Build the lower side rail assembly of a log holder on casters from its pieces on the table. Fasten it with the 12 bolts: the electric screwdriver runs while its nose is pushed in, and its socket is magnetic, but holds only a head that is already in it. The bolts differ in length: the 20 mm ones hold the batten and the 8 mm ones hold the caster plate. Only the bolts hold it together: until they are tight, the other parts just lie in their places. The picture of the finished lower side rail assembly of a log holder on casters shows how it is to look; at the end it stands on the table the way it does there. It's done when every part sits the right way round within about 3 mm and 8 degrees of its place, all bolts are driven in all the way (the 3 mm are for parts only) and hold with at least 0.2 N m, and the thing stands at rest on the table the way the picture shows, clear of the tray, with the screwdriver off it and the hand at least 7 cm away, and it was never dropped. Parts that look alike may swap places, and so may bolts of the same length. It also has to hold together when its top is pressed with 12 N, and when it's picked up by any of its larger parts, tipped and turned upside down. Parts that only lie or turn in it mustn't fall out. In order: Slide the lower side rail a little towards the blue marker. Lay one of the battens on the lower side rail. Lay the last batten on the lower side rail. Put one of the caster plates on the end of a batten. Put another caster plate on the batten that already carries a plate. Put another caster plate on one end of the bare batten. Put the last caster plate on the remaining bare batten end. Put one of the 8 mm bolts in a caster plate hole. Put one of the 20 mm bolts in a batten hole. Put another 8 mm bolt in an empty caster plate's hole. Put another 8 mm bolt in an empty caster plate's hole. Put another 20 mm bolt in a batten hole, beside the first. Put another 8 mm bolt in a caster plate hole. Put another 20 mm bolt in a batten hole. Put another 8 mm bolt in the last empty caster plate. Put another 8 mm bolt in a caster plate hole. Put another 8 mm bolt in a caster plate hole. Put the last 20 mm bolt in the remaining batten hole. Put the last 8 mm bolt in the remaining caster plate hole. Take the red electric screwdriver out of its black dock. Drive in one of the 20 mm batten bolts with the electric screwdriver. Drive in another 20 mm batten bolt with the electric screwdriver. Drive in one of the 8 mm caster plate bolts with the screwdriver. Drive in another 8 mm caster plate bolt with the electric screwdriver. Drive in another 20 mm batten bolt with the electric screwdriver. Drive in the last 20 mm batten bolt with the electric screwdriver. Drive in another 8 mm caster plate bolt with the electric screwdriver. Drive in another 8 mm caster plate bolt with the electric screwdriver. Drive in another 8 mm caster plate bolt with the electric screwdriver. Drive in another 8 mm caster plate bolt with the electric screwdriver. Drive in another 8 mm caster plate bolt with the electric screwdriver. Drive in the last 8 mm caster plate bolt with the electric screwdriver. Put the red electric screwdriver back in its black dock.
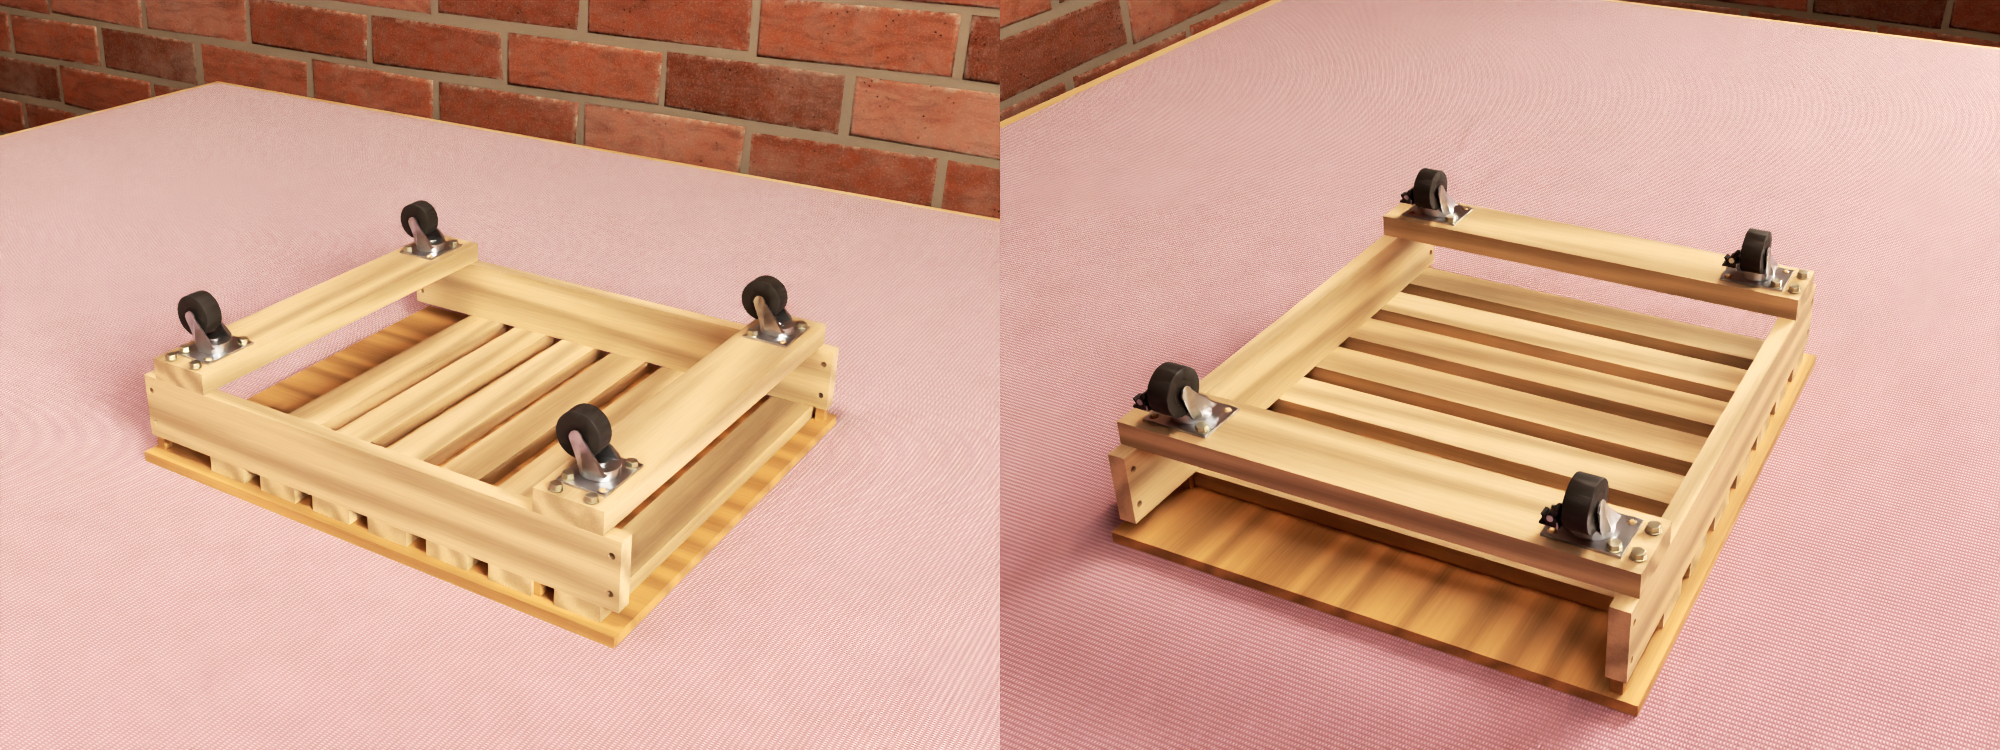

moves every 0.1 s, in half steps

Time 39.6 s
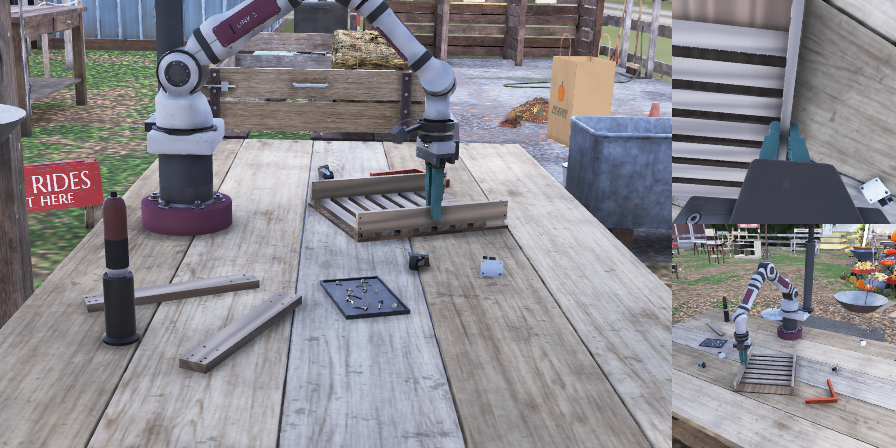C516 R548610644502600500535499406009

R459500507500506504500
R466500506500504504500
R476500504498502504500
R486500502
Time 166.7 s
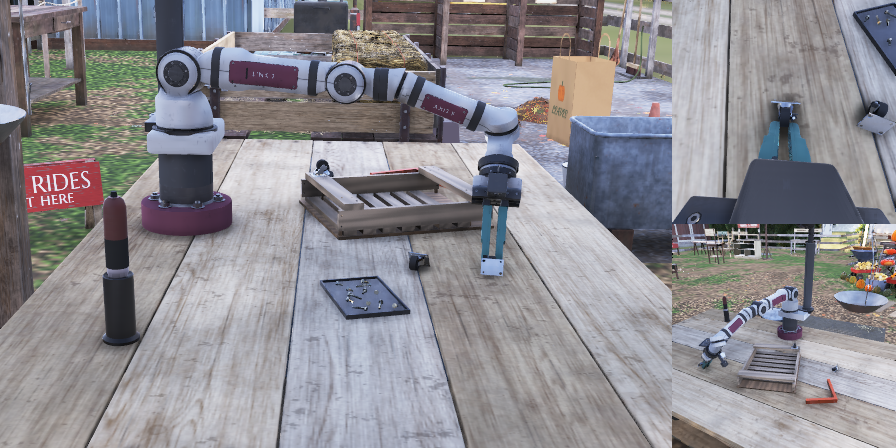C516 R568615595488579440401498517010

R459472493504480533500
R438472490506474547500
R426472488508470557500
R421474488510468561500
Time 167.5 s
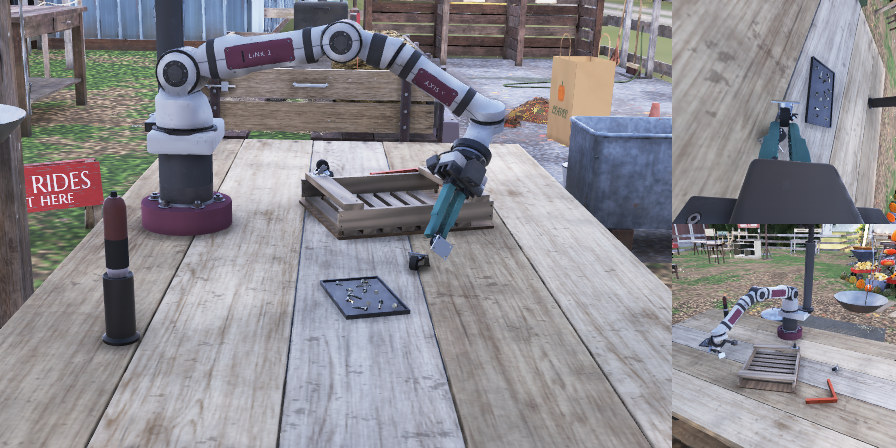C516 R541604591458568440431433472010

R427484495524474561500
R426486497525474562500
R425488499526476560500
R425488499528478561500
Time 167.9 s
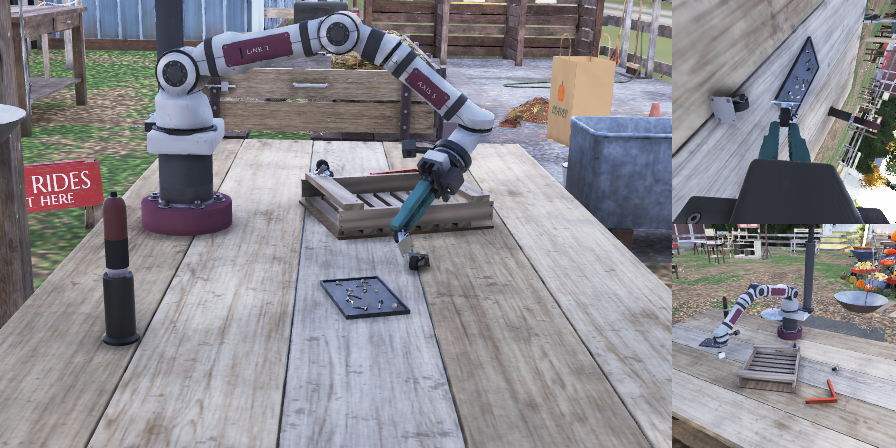C516 R526601590443557441472419448010

R428492498531478560500
R429494499533480559500
R431496500535482560500
R431500504536484558500
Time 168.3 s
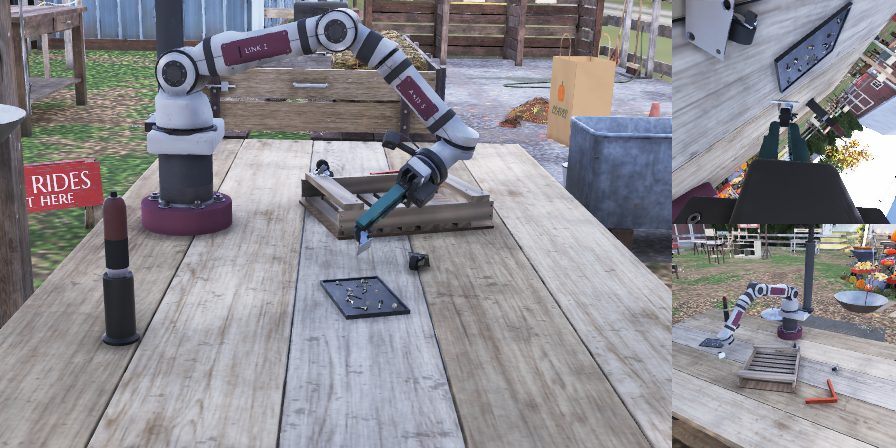C516 R511599589430544443515431429010

R432504507537486556500
R434506508539488557500
R436508508541490558500
R441512507541492553500
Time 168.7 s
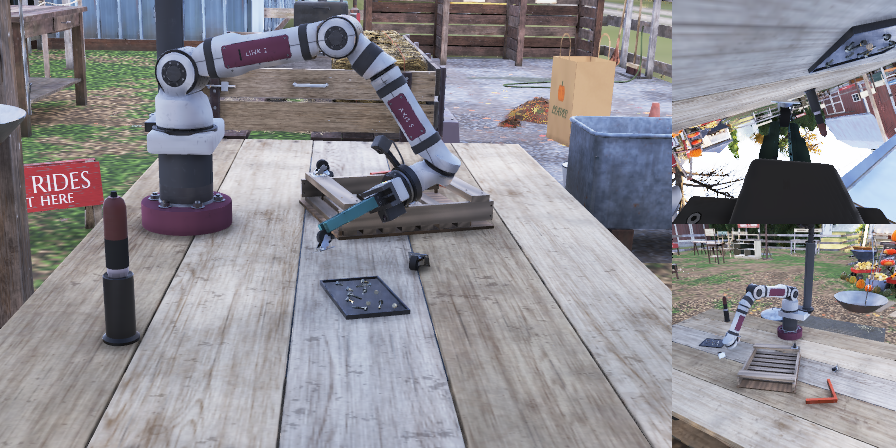C516 R498600590421530446541461418010

R448520506537494547500
R463526502528496534500
R481530502515498519500
R493524501
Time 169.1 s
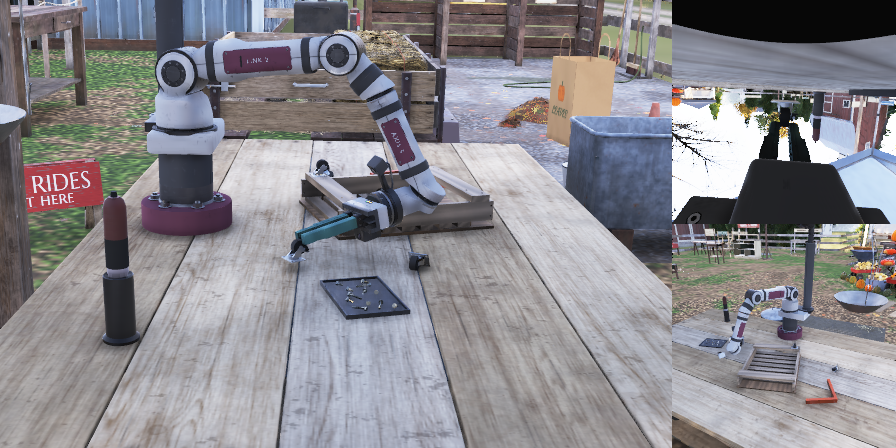C516 R489606591416517448552496415010

R497512501
hold
hold
hold
hold
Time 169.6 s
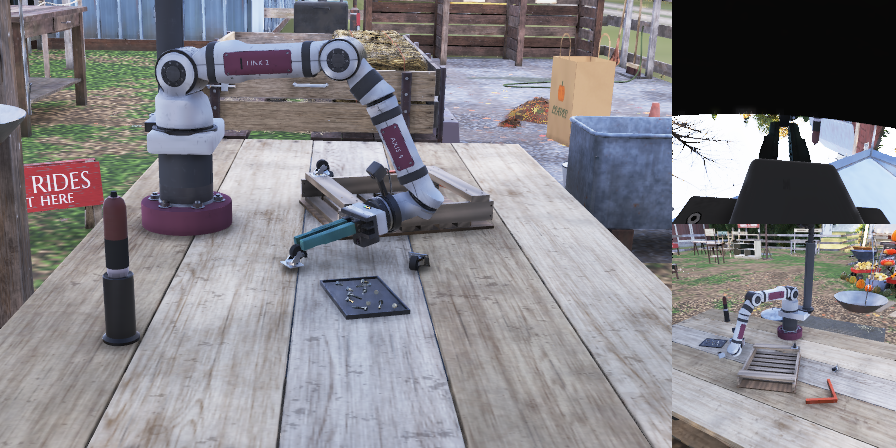C516 R488607591416518448552496415010

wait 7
R500502500
R502506501
R502510501499500502500
R500512500498500504500
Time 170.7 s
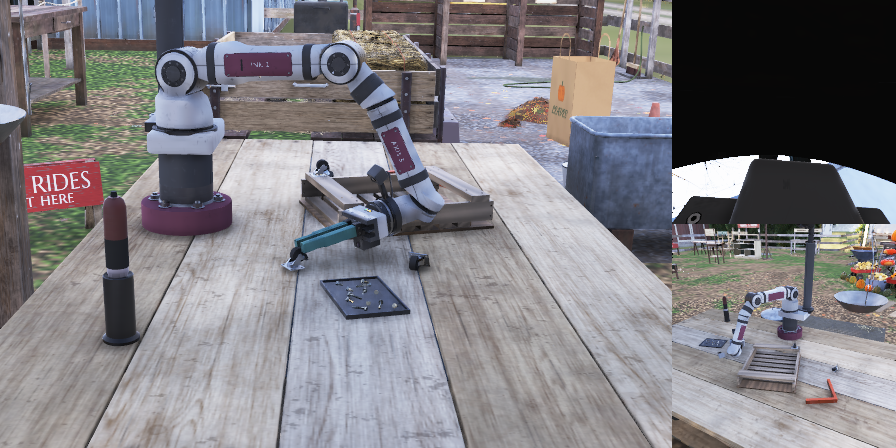C516 R489608591416517448552496415010

R500510500
R500506500
hold
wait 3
R499502502501500498515
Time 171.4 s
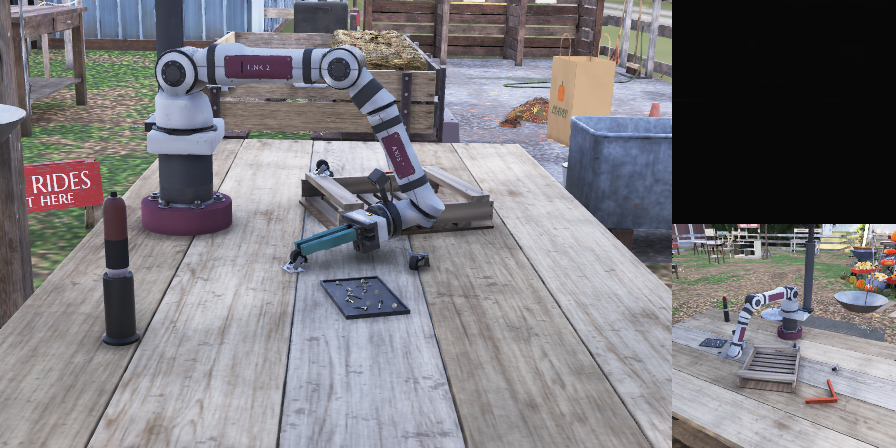C516 R489609591416515448552496415010

R500502500501500498513
hold
R500502500
hold
hold
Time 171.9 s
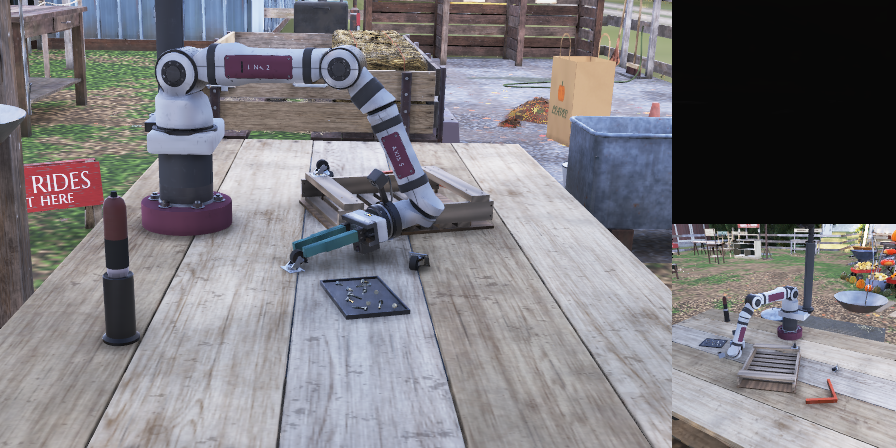C516 R489610591416516448552496415023

hold
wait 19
R502498501501500498500
R505496503508500488500
R506496505516500477500
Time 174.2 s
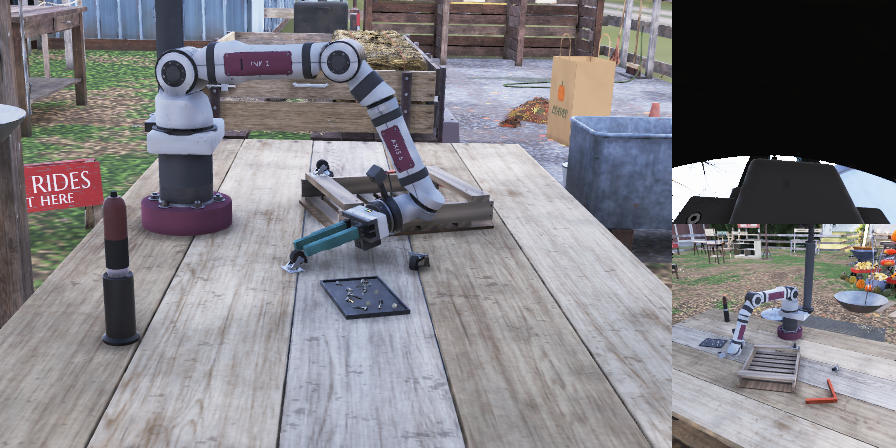C516 R489609591417520448552497415023

R507494504523500462500
R507494504527500455500
R505496503530500452500
R501496503530500452500
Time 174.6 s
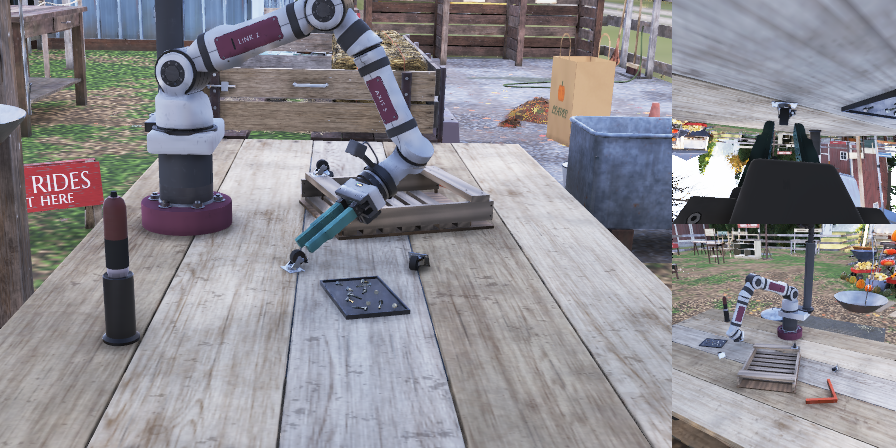C516 R490609592431557456552497415023

R499496502531502451500
R499494502531502451500
R497494501530500452500
R496498500530500452500
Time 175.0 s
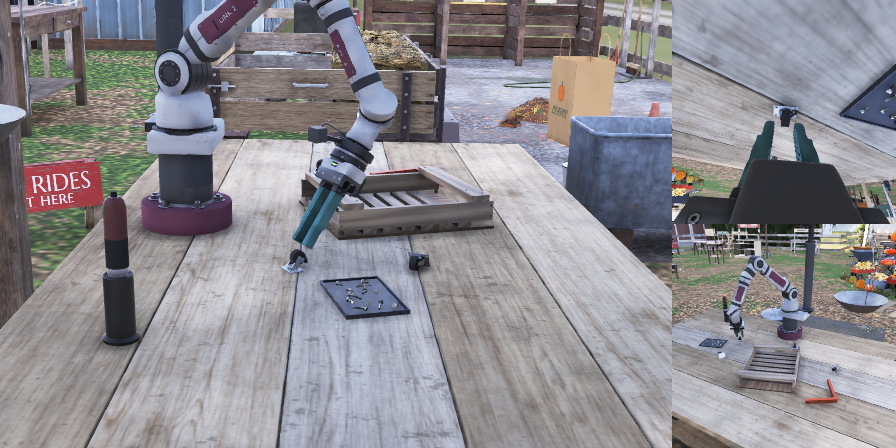C516 R489608592457586473551498414023

R496502498530500452500
R496504498528500456500
R497506496523500462500
R495508496516500472500
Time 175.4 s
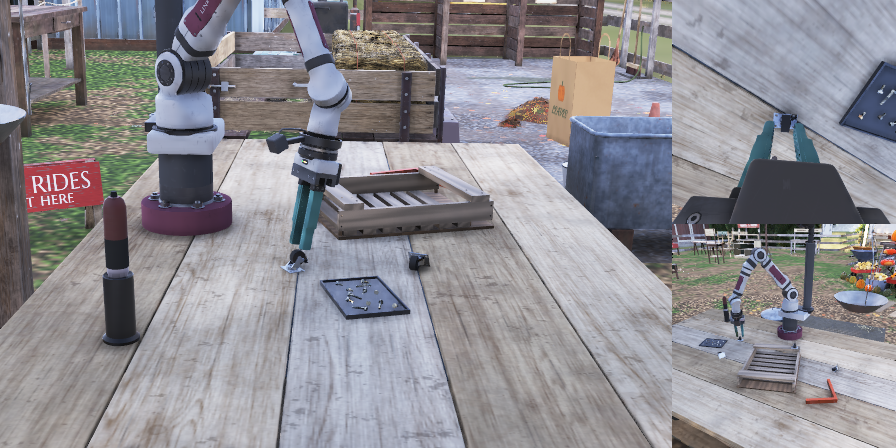C516 R489609592485598491550499414023

hold
R498502499502500496500
R500500500
hold
hold
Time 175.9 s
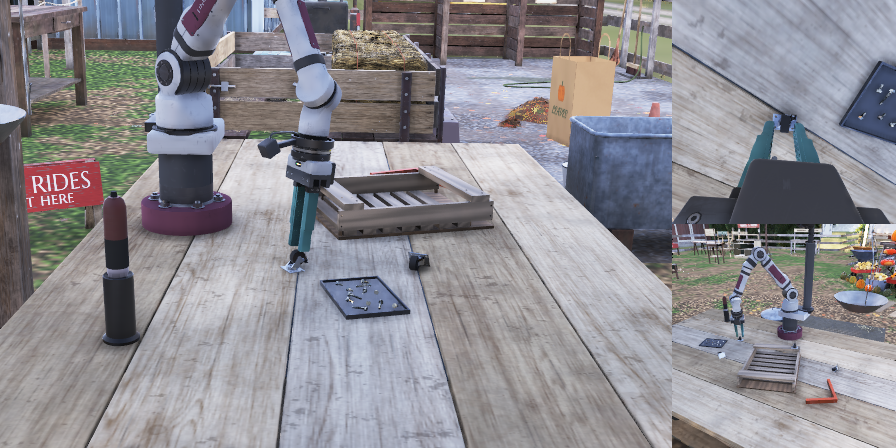C516 R489609591489599493550499414023

hold
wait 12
R500502500
R498506499
R499510497
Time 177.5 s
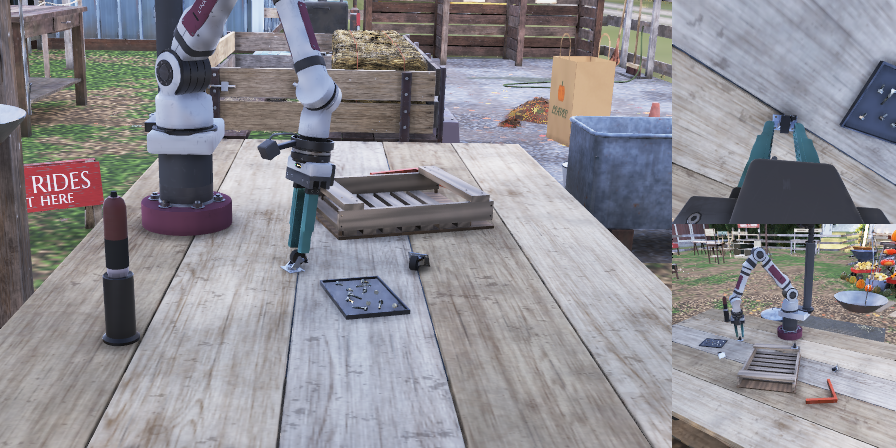C516 R488610591489599493550499414023

R498510499
R500508500
hold
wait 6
R500500500500500500483
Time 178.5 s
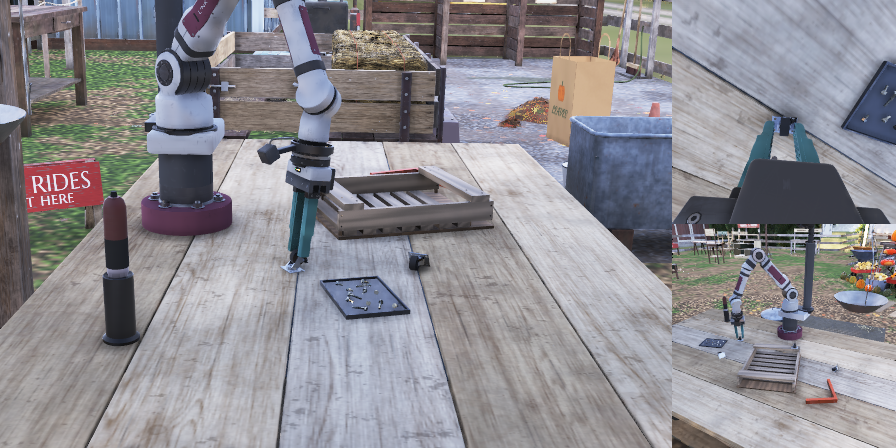C516 R488612591489599493550499414023

hold
hold
hold
hold
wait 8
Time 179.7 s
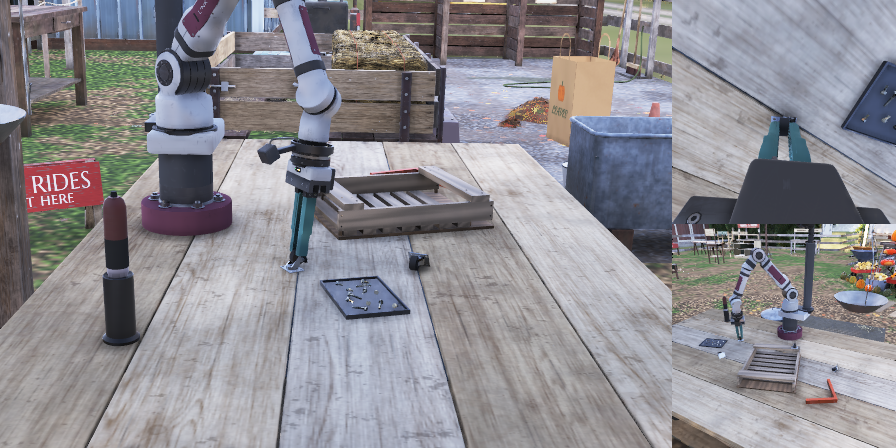C516 R488612591489599492550499414011

R500496500
R502486501
R510474512
R525468530500504500500
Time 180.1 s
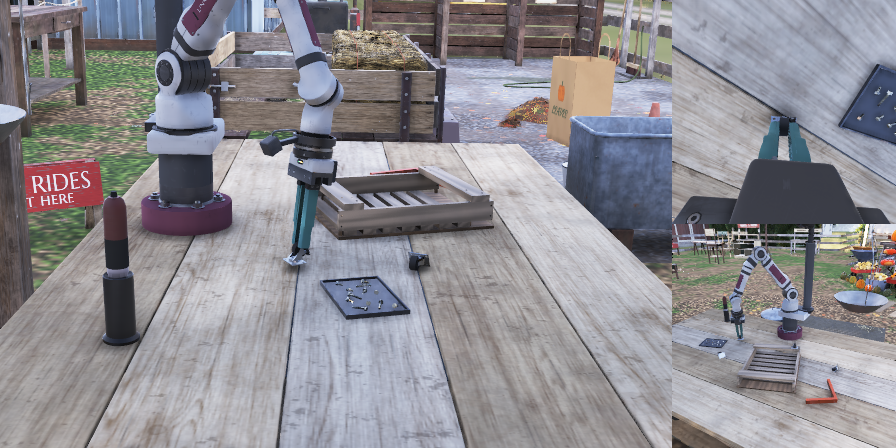C516 R490608593489599492550499413011

R543466548499508502500
R556466563498510499500
R558464573499510497500
R555464578501512498500
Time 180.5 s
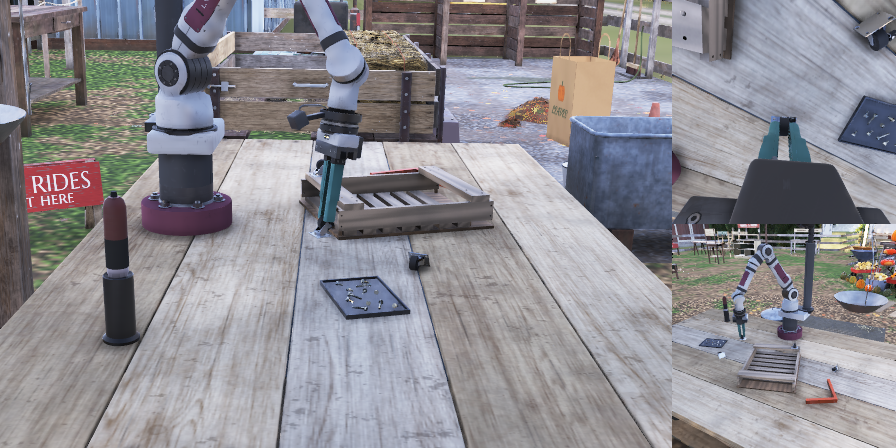C516 R501600607488599490544497410011

R551464583503512499500
R544468586501510498500
R538470590501510498500
R533468592504510497500
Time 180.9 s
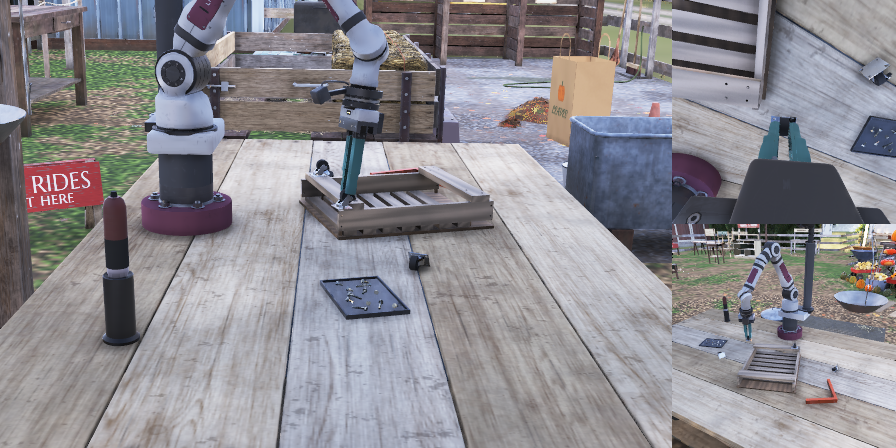C516 R509594623488599490538495407011

R526470588504510497500
R516482581503510499500
R508498564
R505514536504504500500
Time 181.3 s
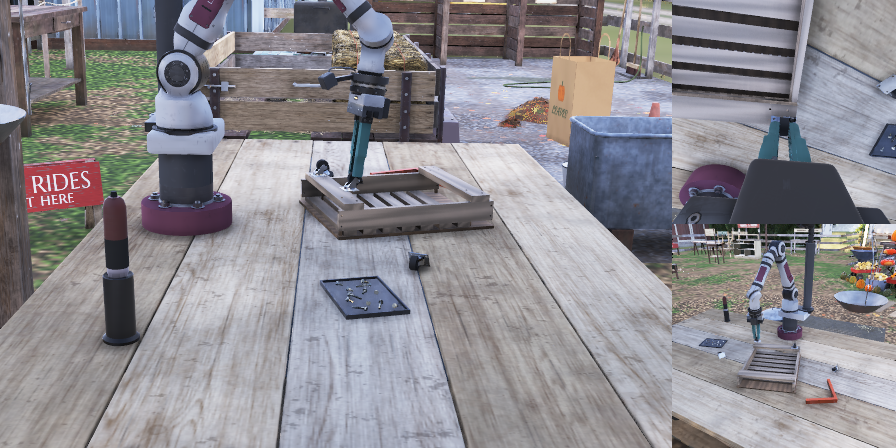C516 R512590641488599492532496405011

R503522513
hold
hold
R500500500
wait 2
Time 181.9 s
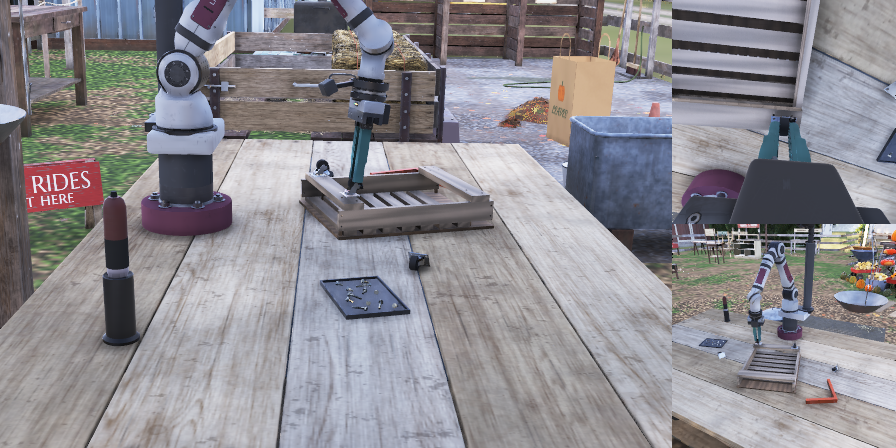C516 R512593641488599493531497405011

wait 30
R500502500
R500504500
R499506502
R499508502
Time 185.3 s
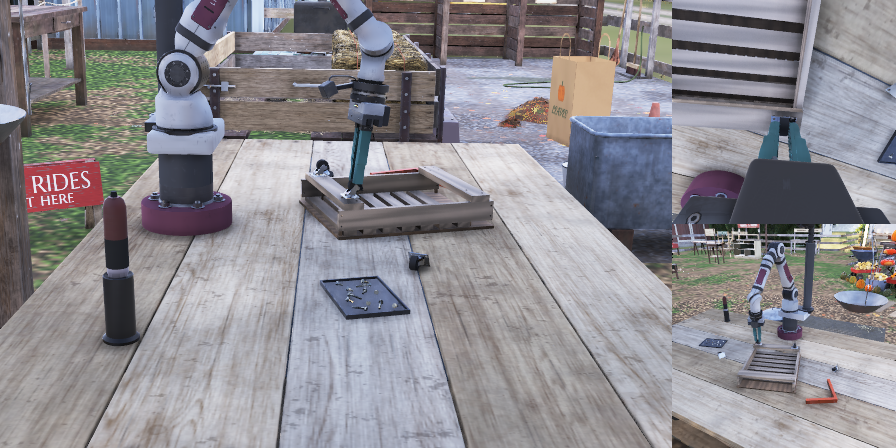C516 R512594641488599493531497405011

R499508502502502501500
hold
hold
hold
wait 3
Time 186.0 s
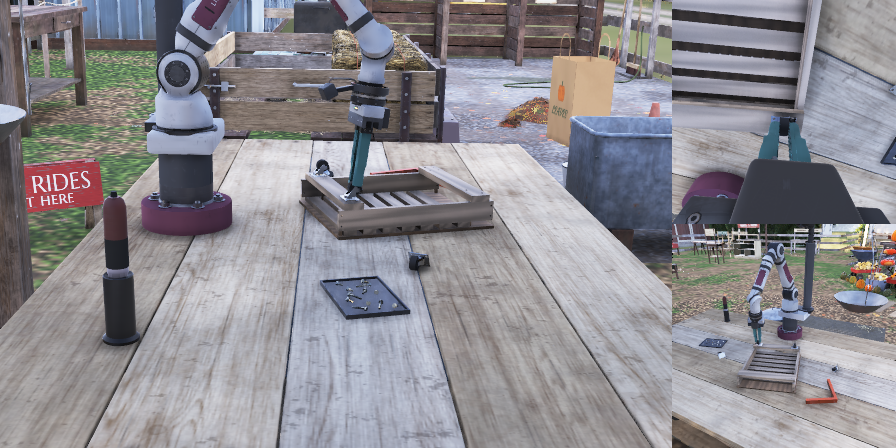C516 R512595642488599494530498405011

R500504500
R499506502
R499504502
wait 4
R500502500500500500514
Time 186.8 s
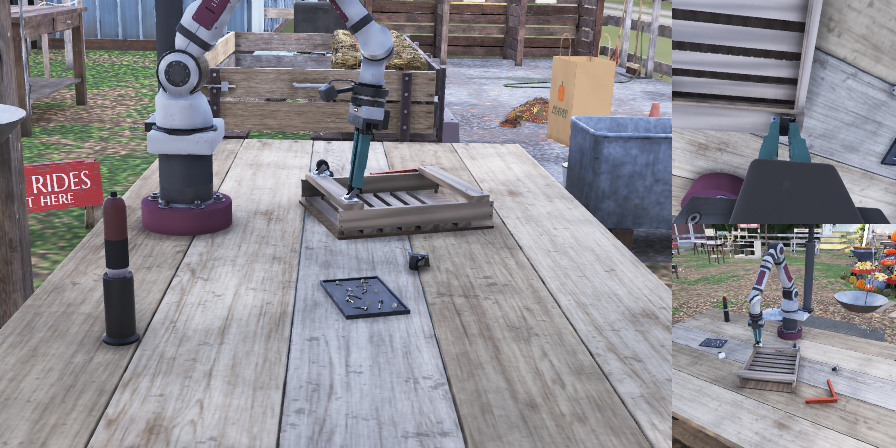C516 R512595642488599494530498405011

R500502500500500500508
hold
hold
hold
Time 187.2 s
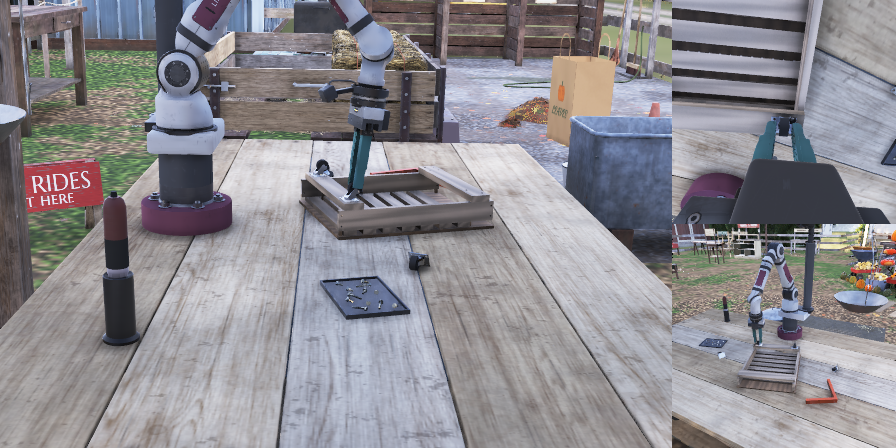C516 R512596642488599494530498405019

hold
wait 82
R500490500
R503480499
R512476490505496503500
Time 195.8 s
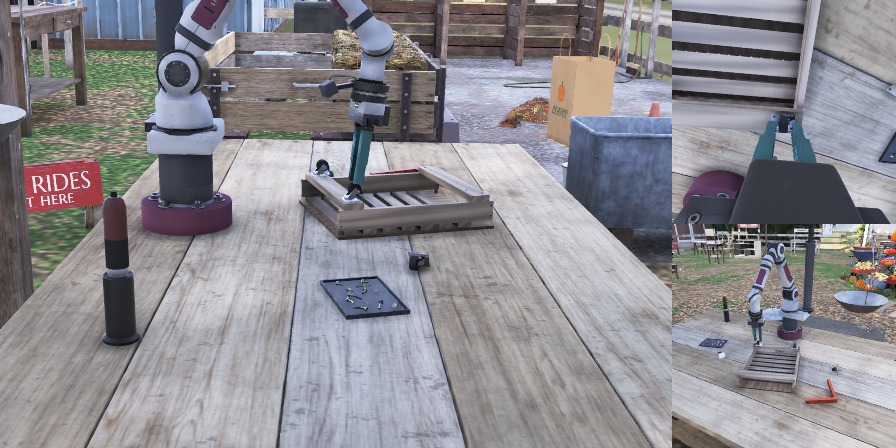C516 R513593641488599494531498405019

R522480477511490505504
R533494460518484504500
R539510443525478503500
R541518435529474501500
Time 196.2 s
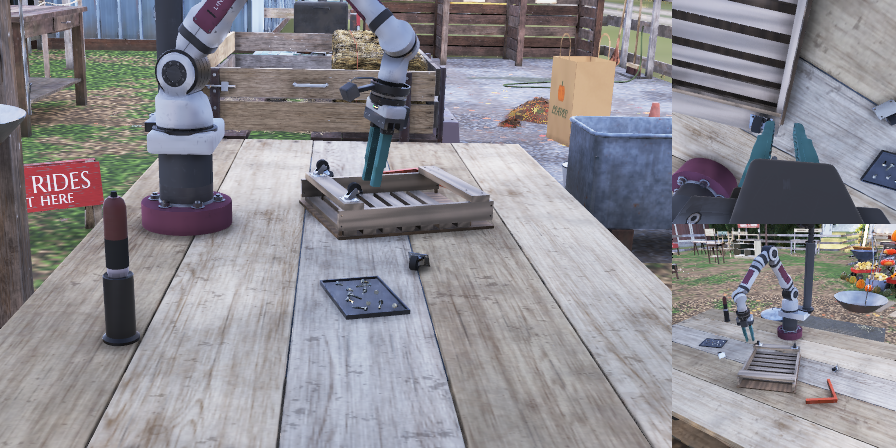C516 R520592632484598508543514411023

R540520433531474495500
R536520426532474489500
R533522420533474483500
R525522417530474475500
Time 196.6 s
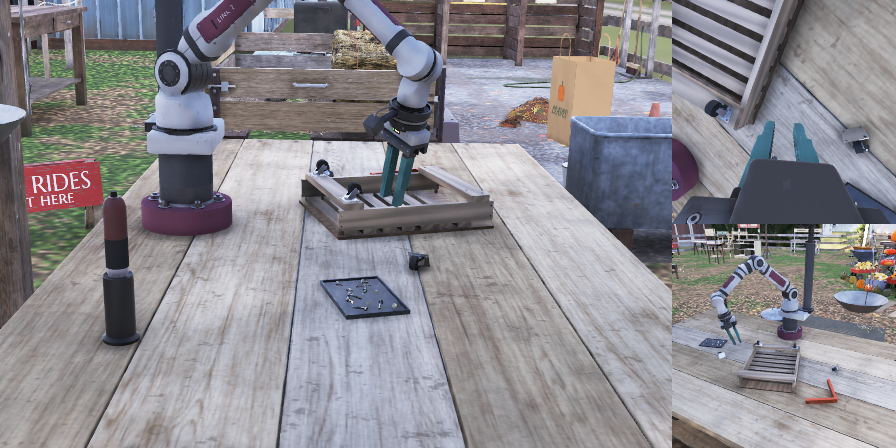C516 R528596616489595530561530427023

R519522416528474469500
R515522416525474463500
R513526415522476460500
R508526411518476455500
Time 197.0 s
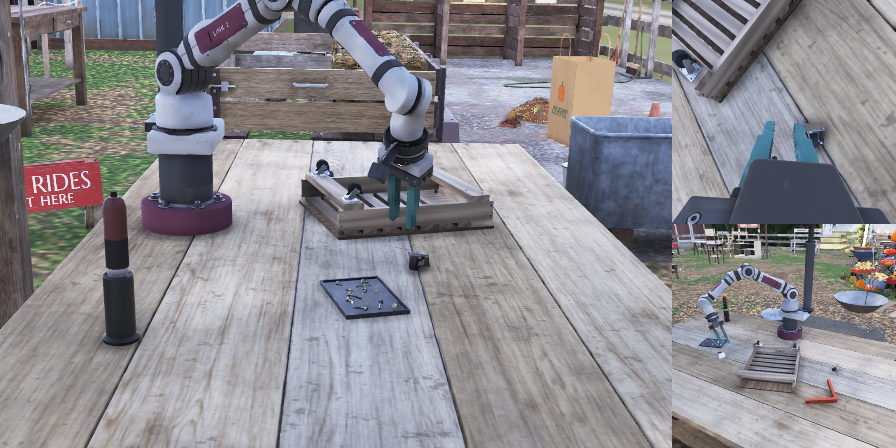C516 R532601598506588547580524445023

R502526410512478453500
R499530424509482455500
R503534444503488462500
R505532471501494476500
